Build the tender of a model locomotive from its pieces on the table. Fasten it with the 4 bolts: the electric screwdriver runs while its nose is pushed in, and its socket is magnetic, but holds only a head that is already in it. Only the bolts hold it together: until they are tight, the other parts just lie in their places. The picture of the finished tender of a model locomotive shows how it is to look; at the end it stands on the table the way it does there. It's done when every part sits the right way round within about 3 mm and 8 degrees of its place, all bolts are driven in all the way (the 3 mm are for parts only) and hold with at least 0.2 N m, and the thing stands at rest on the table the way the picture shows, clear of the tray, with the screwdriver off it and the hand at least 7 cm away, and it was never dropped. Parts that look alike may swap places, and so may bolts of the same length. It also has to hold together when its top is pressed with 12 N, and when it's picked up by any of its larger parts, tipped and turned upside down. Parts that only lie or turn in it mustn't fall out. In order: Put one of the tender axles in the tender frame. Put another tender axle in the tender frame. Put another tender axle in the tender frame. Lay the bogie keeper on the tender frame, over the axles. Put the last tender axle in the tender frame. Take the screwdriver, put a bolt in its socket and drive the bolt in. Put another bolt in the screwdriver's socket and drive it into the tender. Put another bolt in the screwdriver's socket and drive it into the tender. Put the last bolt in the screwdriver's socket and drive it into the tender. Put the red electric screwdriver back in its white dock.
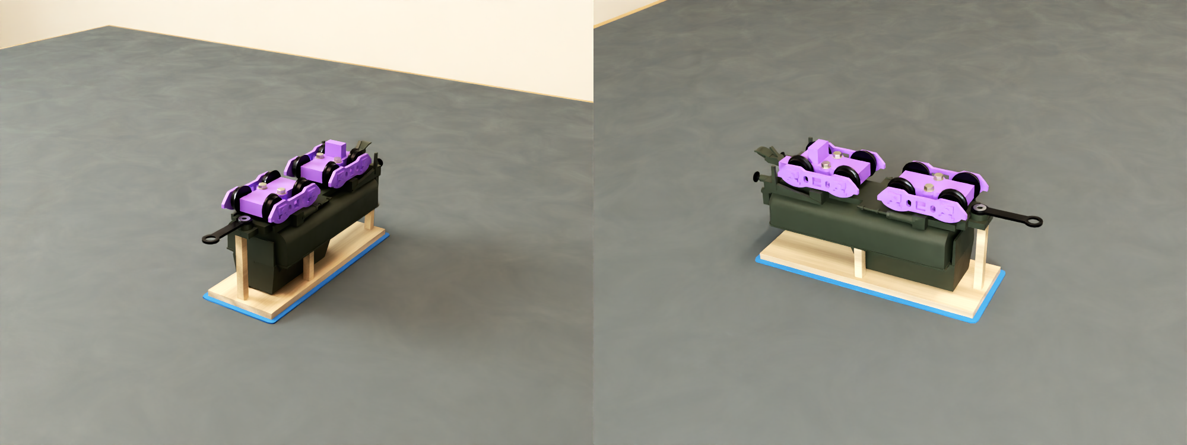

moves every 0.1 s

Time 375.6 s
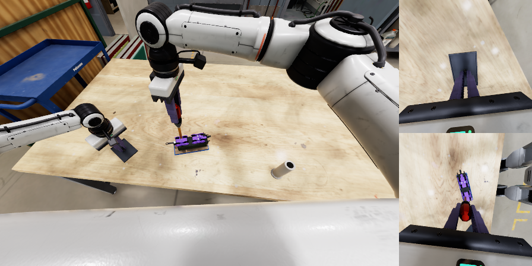C556 R479594328500600499479499402030e551530307 L405648324488599508442500418009e374552261 E498556

hold
hold
L500501500500500500491
hold
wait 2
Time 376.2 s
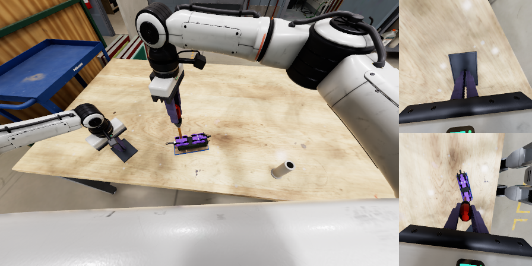C556 R479594328500600499479499402030e551530307 L405648324488599508442500418002e374553261 E498556

L499501499
hold
hold
hold
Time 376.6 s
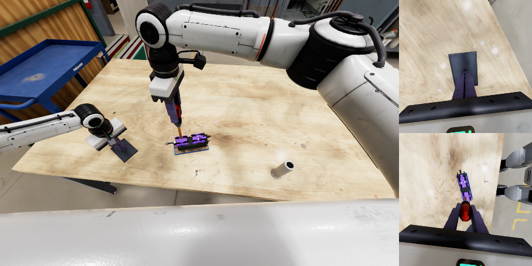C556 R479594328500600499479499402030e551530307 L405648324488599508442500418001e374553261 E498556

hold
hold
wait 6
R500497500 L500499500
R499493500 L500493500
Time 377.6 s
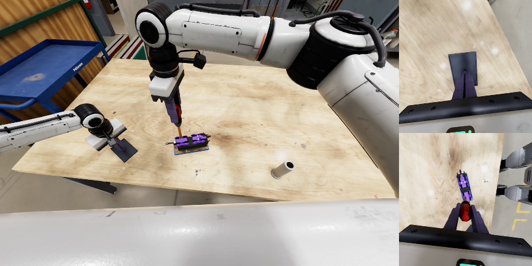C556 R479594328500600499479499402030e551529307 L405648324488599508442500418002e374552261 E498556

R499487499 L502485500500500499500e497491499
R499479496500501500500 L508476499499498495500
R497475492500504500500 L515470497497497491500
R493478481500508500500e497485498 L523469496495496488500
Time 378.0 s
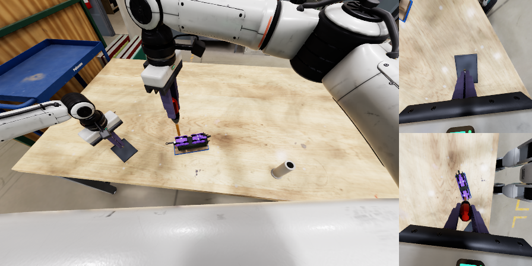C556 R478585326500600499475499403030e550526307 L410637323497600505445503417002e372548259 E498556

R491484473500511500500 L528470495493495485500
R490490471500511500500 L531469494493495484500
R491494475500510500500 L531469493493495483500
R494498484500506500500 L531468493493495483500
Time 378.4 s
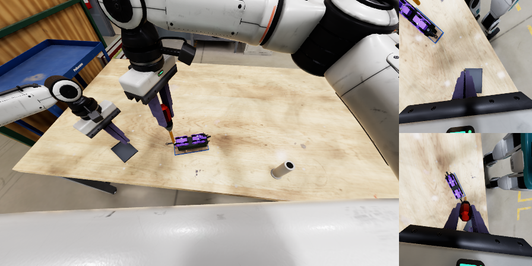C556 R474582315500600500461500408030e548522306 L421626321518598497452506413002e372546259 E498556

R498500493500503500500 L530467494493494483500
L531468494493494483500
L532472493493495483500
L532482493493495484500
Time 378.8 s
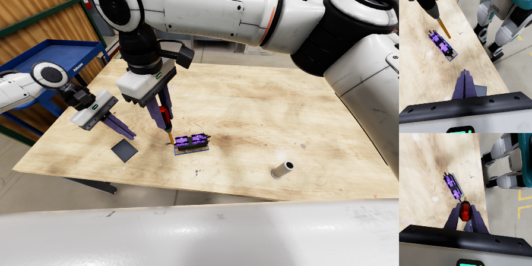C556 R474582313500600500459500409030e548522306 L437611318545589490462509408002e371545258 E498556

L532493494493495484500
L532506493493494483500
L532514493494494483500
L531517493494494483500e503515499
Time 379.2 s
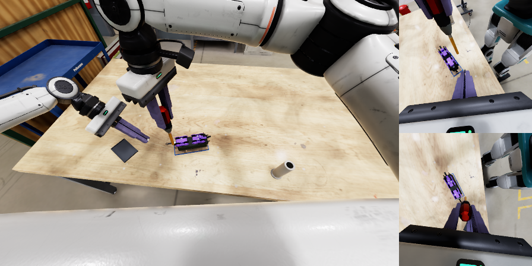C556 R474582314500600500459500409030e548522306 L451614315567573486472507404002e372551258 E498556

L531517494494495483500
L531518494494494483500
L532519493494494484500
L531518494494494484500
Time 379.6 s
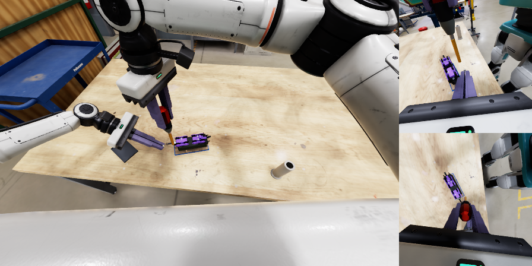C556 R474582314500600500459500409030e548522306 L465622312584553486482504402002e375560259 E498556

L528515496494495485500
L522509496495496488500
L515502497497497492500
L508497499
